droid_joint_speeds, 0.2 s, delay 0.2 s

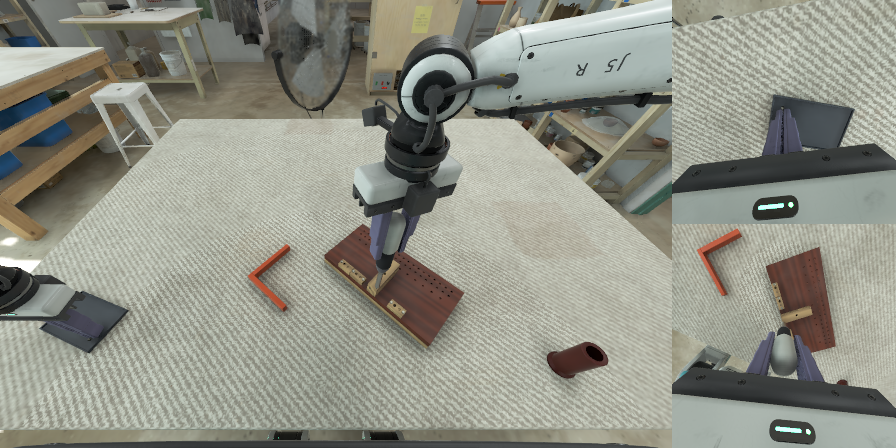R joints 118 28 -110 110 -68 77 55, 396 -90 217, 0 0 -100, 34 -94 0, 34. L joints 45 93 -72 101 -93 63 -171, 322 528 15, 0 0 -100, 1 100 0, 2. Torso joints 344. Base. Head 0 48. Camera 149 0 552, 67 0 -74, 0 -100 0

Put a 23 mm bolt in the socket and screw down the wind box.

[-0.02, 0.01, -0.02, 0.00, -0.02, -0.02, 0.00, 1.00, 0.00, 0.00, 0.00, 0.00, 0.00, 0.01, 0.00, 1.00, -0.001, 0.000, 0.000, 0.00, 0.00, 0.00]
